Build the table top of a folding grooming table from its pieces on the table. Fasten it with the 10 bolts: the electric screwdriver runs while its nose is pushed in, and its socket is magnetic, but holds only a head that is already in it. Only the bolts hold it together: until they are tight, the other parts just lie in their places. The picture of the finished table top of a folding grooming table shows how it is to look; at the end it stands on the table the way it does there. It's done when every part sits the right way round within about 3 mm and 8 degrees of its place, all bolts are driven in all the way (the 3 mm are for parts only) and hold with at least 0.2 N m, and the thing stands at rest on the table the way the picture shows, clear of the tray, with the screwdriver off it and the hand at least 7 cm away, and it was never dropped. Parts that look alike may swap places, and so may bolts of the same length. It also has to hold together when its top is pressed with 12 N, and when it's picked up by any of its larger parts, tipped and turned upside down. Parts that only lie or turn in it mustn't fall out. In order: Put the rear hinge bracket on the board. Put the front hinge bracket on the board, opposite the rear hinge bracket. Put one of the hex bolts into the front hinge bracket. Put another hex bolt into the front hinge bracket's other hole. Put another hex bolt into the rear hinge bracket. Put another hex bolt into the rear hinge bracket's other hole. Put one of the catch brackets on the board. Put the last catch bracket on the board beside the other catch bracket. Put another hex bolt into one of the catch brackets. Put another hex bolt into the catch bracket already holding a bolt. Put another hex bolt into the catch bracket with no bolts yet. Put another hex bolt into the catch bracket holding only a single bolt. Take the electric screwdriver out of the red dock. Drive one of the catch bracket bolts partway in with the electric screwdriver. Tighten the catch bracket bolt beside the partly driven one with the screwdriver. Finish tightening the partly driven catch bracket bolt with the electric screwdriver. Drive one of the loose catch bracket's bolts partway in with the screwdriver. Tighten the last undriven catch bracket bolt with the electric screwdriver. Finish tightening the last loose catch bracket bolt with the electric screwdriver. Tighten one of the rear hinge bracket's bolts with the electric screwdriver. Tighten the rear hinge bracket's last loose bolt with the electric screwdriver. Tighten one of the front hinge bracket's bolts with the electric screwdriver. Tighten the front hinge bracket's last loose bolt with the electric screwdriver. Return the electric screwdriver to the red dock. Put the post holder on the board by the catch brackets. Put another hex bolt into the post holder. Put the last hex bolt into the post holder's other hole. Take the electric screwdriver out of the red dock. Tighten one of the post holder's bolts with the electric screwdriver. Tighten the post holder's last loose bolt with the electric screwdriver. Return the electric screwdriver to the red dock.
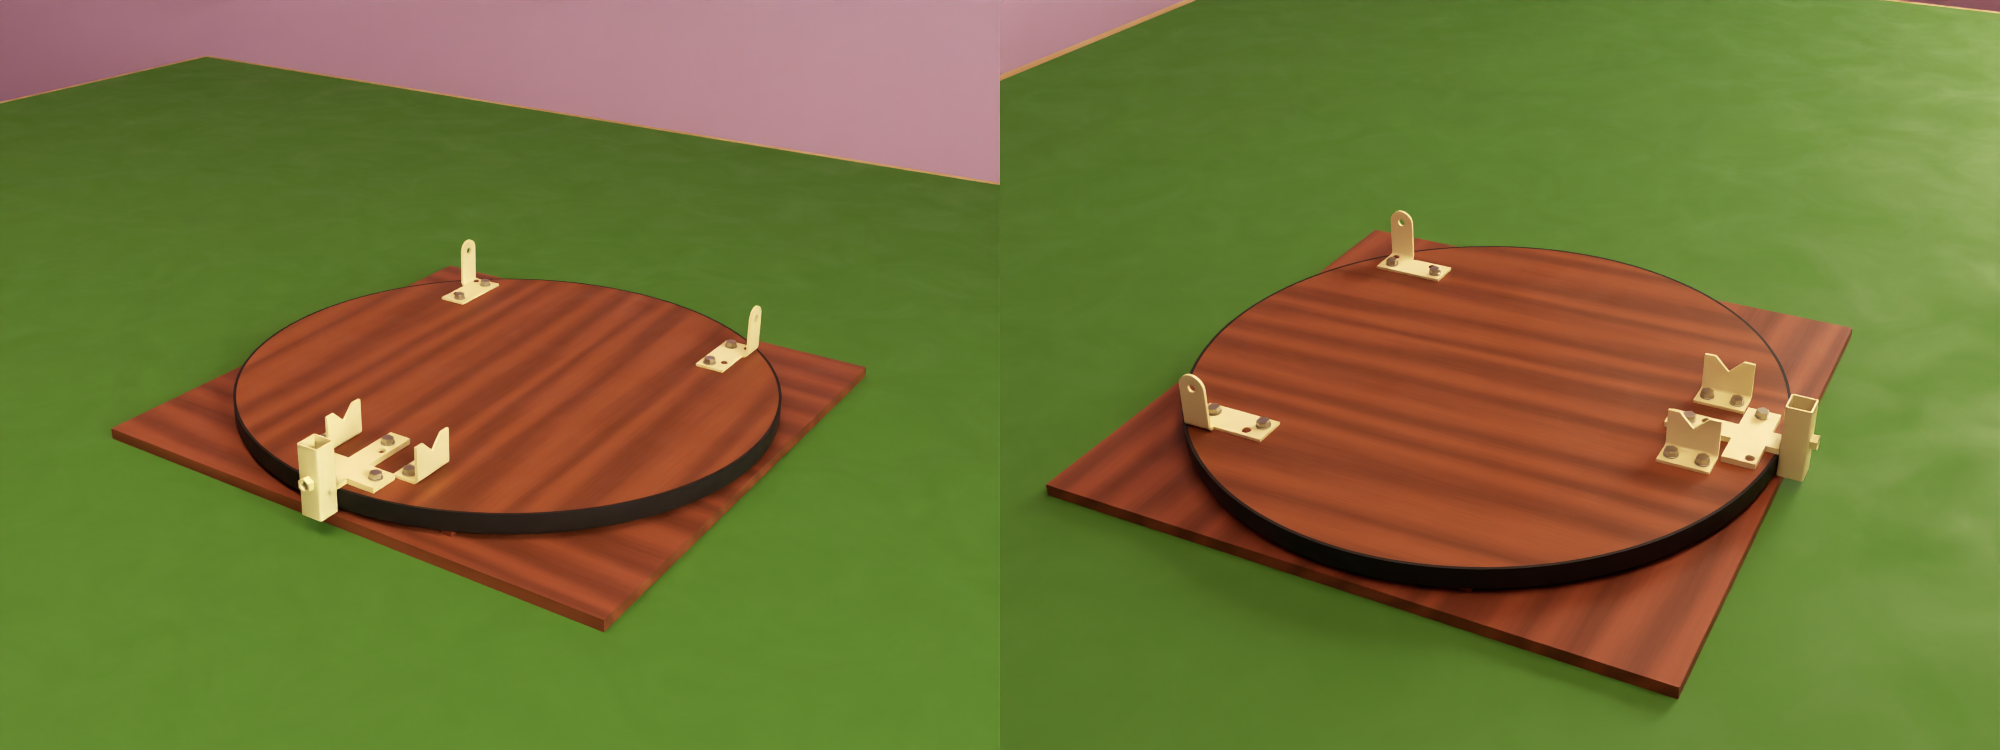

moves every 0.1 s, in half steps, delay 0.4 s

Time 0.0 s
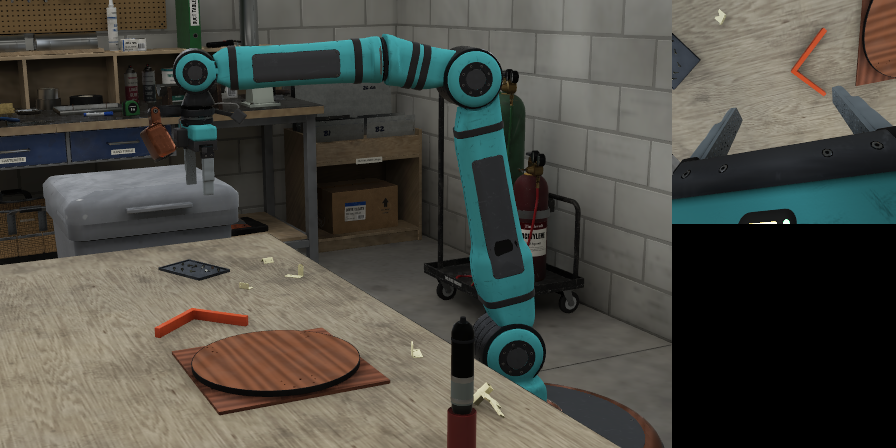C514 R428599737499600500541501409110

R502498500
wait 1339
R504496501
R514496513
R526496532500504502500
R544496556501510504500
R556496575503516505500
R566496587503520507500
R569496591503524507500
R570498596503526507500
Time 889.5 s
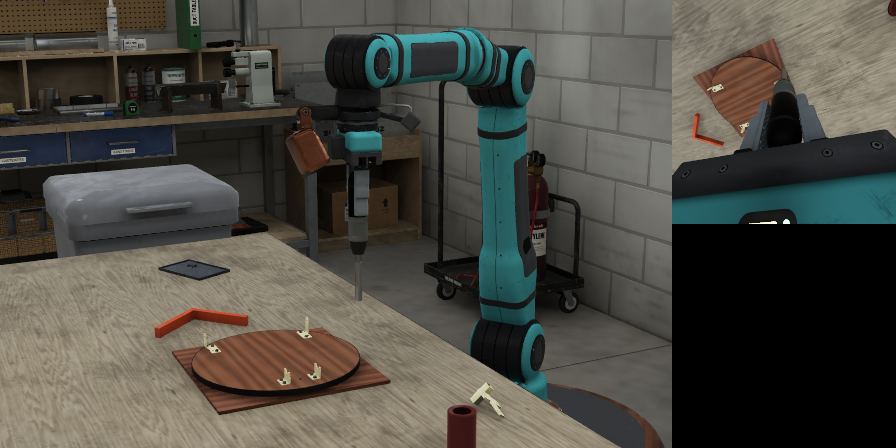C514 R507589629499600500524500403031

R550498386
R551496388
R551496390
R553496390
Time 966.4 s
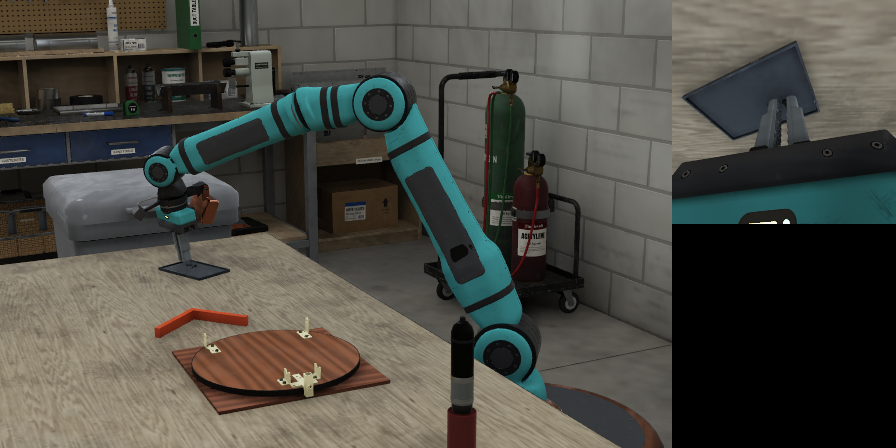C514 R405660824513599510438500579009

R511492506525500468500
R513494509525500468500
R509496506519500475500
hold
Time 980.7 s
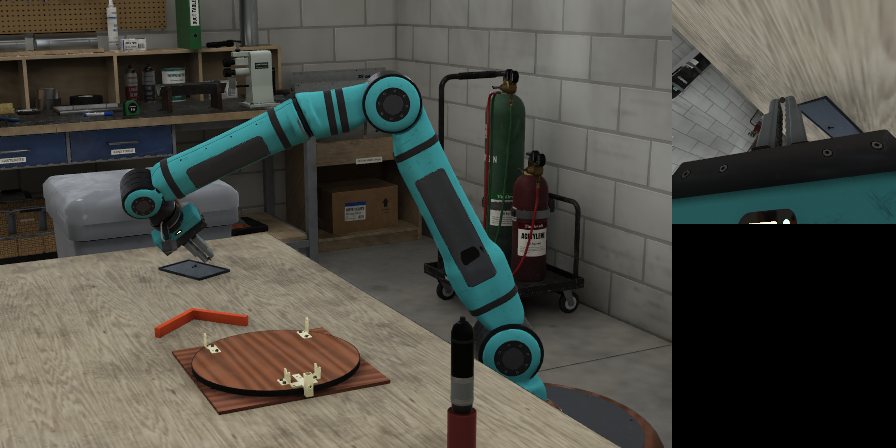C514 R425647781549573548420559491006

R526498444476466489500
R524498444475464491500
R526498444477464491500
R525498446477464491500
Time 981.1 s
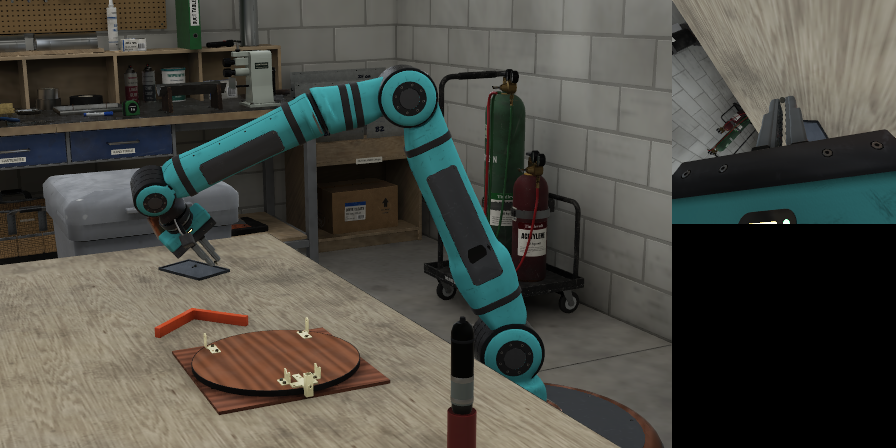C514 R430646770544577546429561464006

R525500446477464491500
R525500446477464491500
R523498446479462492500
R523498446479462492500
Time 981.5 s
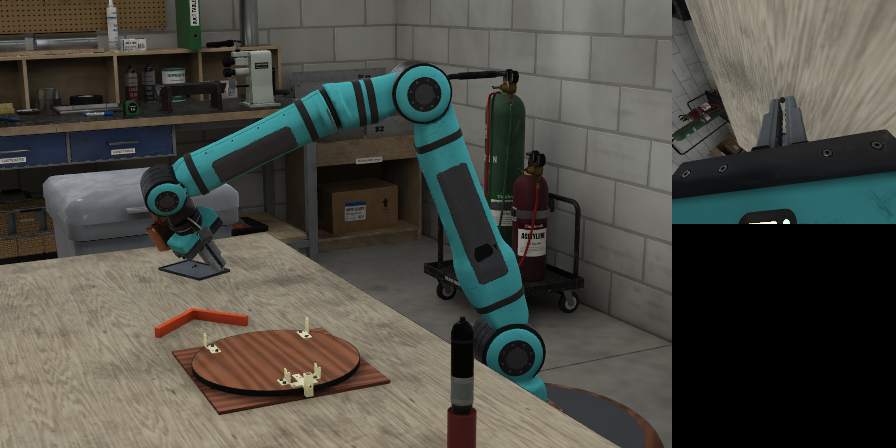C514 R434647761539581544443559443006

R525496446481462492500
R525496448481462492500
R527496448481462492500
R525496448481462492500
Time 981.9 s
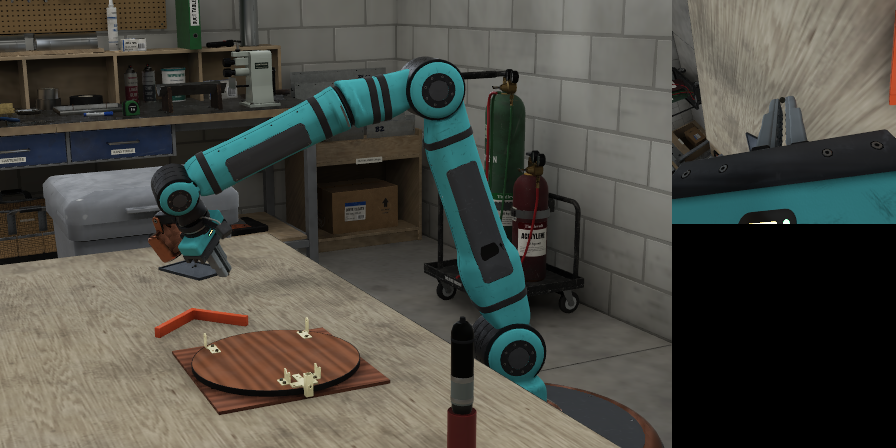C514 R438647750533585542465552422006

R525498448483460493500
R522498449483460493500
R524498450483460493500
R525498448485460493500
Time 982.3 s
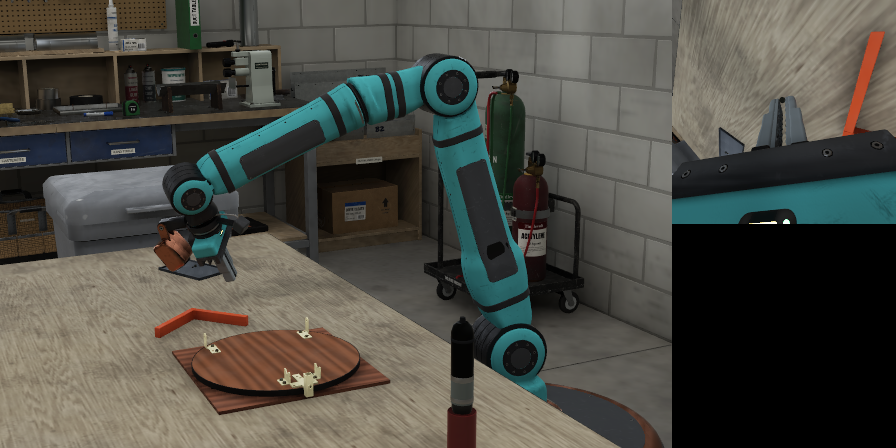C514 R443647740527588539490543410006

R525500448485460493500
R523500447485460495500
R524500450485460495500
R525500448487458495500
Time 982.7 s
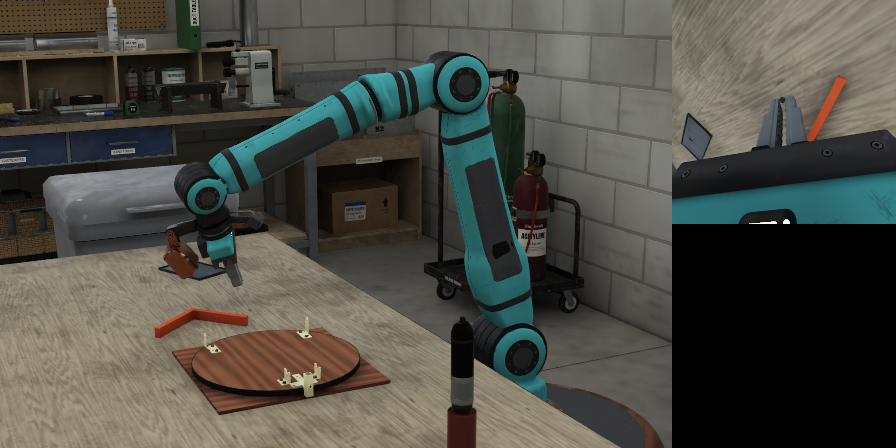C514 R446647732523590537513535407006

R525500448489458494500
R523500446489458496500
R523498446489458496500
R525496446489458496500
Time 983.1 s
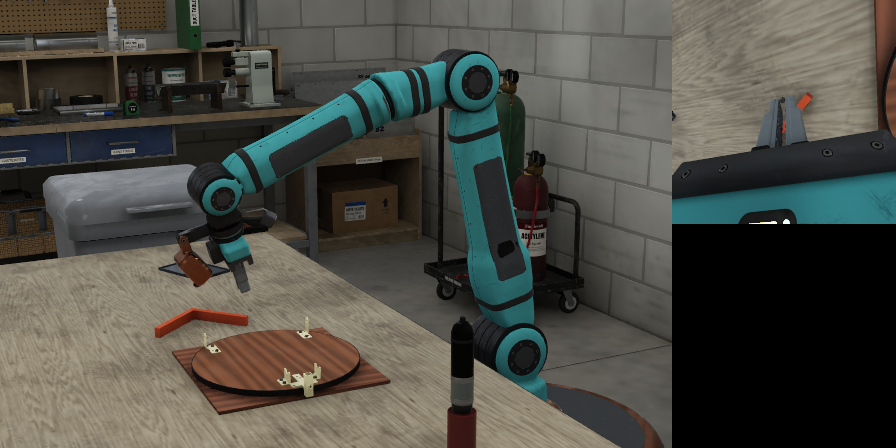C514 R450647722517593534538526411006

R523496447491458496500
R522496449491458496500
R522498449491458496500
R522496449493458496500
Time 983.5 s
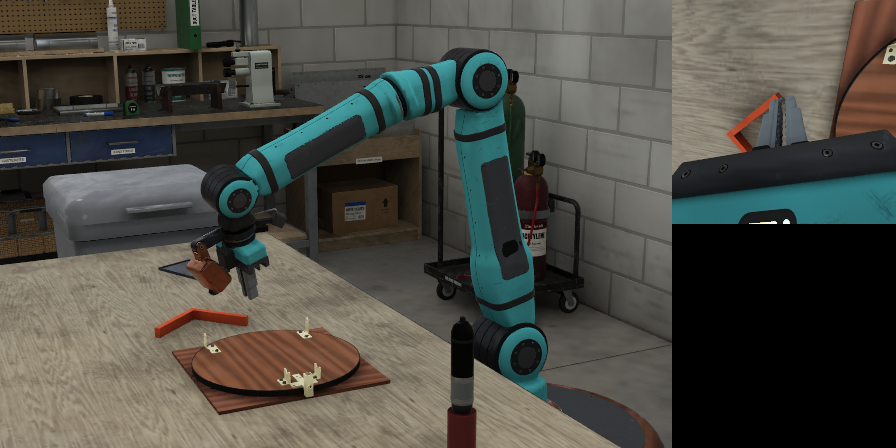C514 R455647710510594531565518426006

R523496447493456496500
R523496446495456497500
R525496446495456497500
R525496446495458497500
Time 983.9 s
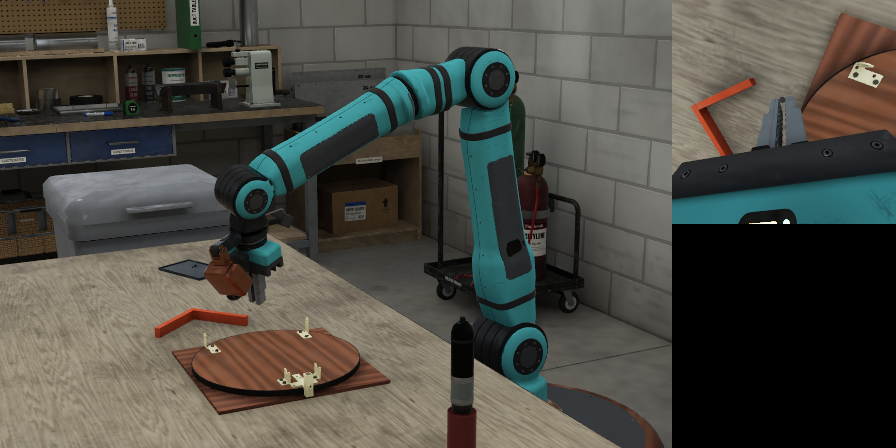C514 R458647701505596529581513443006

R525496448494458499500
R525498448496456499500
R525500446496456499500
R524502444498456500500
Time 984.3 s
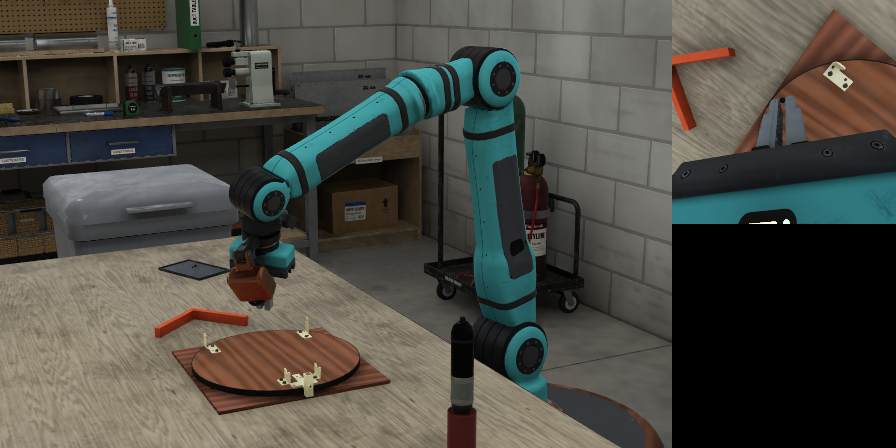C514 R463647691499596526594510469006

R526500444498456500500
R526498444500456500500
R528496444500456500500
R526498442500456500500
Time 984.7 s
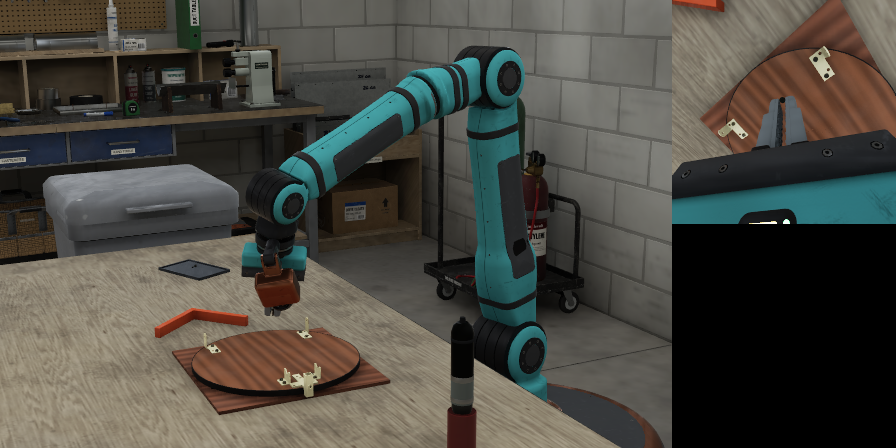C514 R468647679492597522600508500006

R524498440500458500500
R524498440502458500500
R526498440502456500500
R528498440504456501500
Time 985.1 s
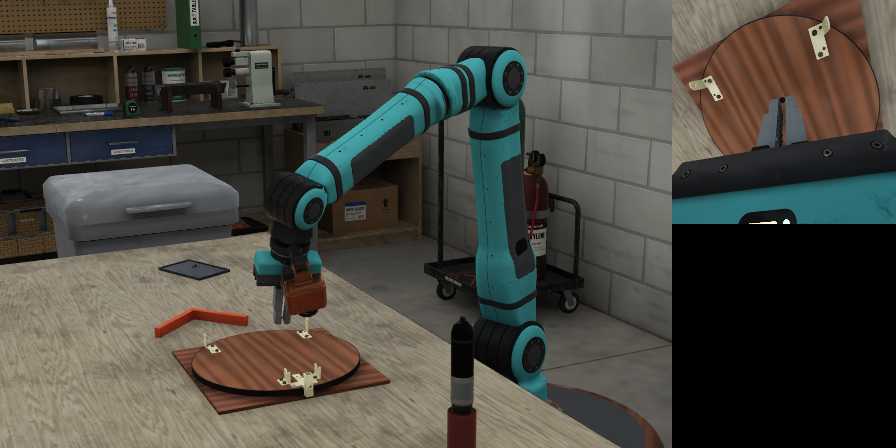C514 R472647668486597520595508529006

R528498440504456501500
R529498438504456503500
R527498436504456503500
R528500434505458503500
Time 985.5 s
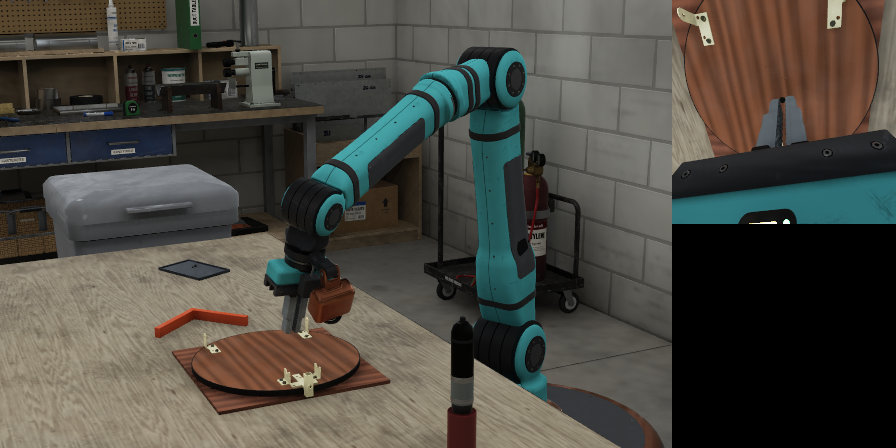C514 R477647656480597517584508554006

R528504432507458504500
R527510436507458504500
R526522444507458504500
R521534455505464503500
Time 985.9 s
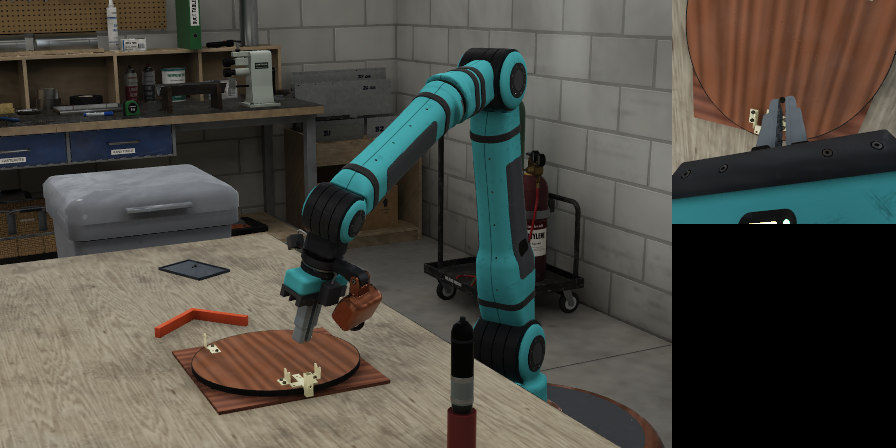C514 R482647644474596513565507576006

R514542472504476503500
R507536487502486500500
hold
R502504500
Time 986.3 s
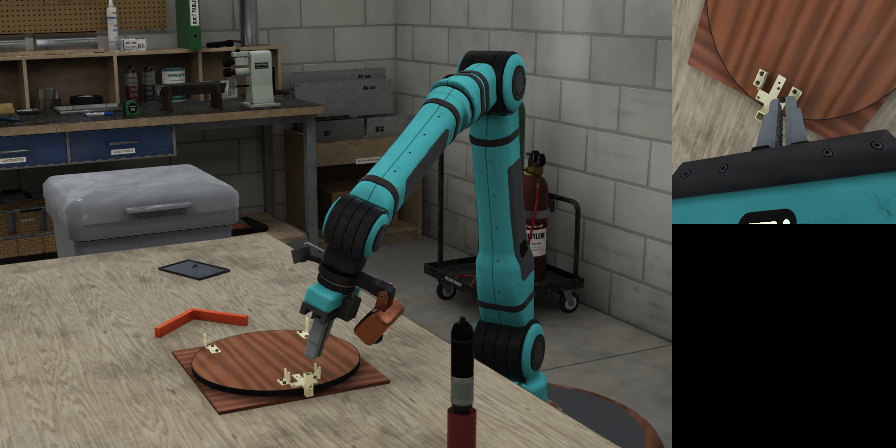C514 R487650632469594511542503591006

hold
hold
hold
hold
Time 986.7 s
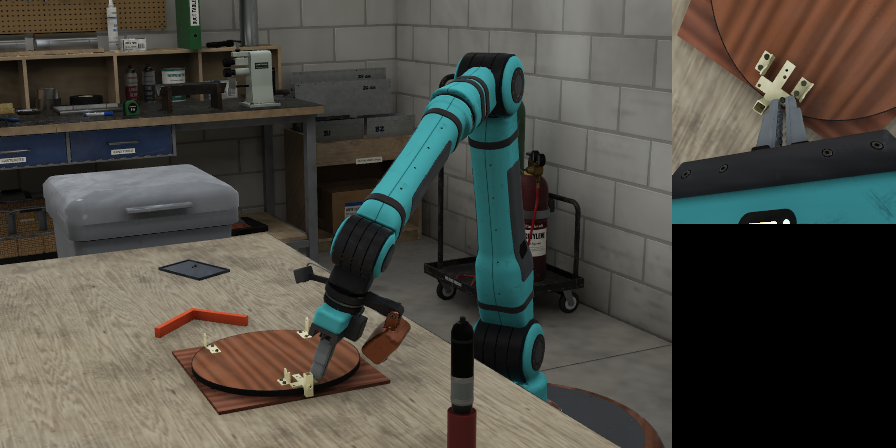C514 R488656629467594510533502594006

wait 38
R502500502
R501502504
R501504504
R502504502
hold
R500502500
R500502502
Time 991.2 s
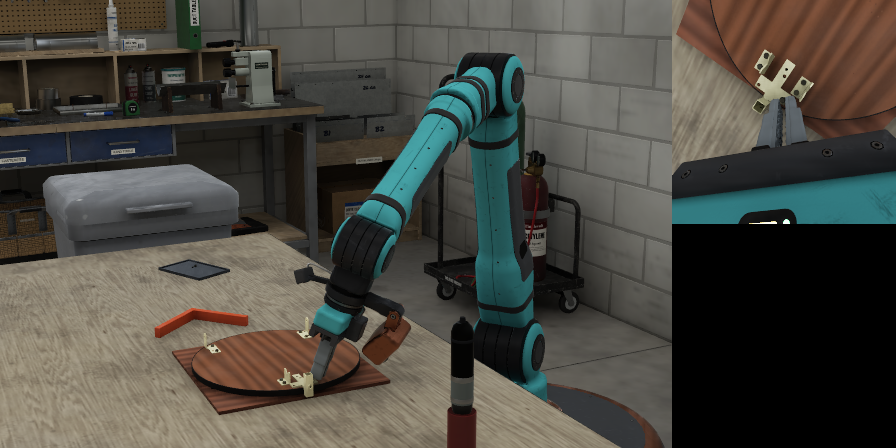C514 R488657629467594510534502594006

R502502502
R502502502
hold
hold
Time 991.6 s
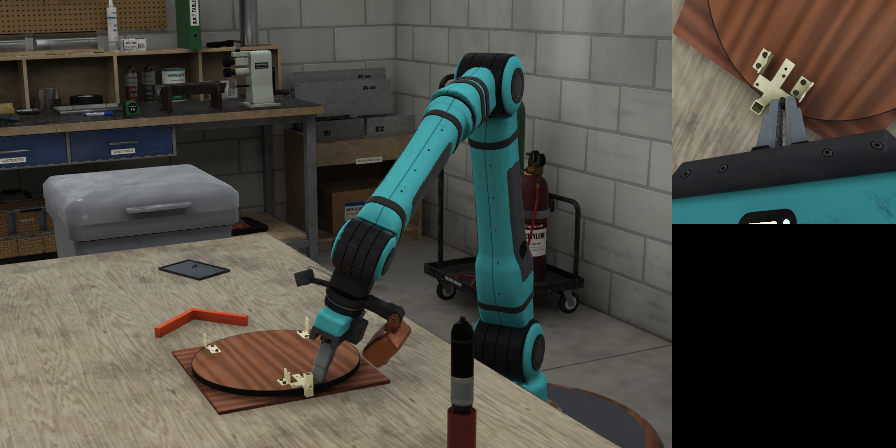C514 R488658629467594510534502594006

hold
hold
hold
hold
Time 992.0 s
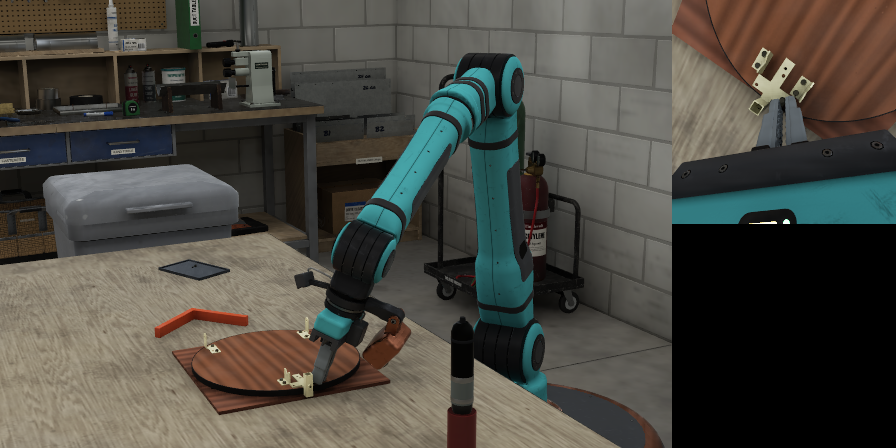C514 R488659629467594510534502594006

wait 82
R502496502500500500504
hold
R502492502
R500474502
R497450505498502502500
R492428519496506501500
R486420538491512502500
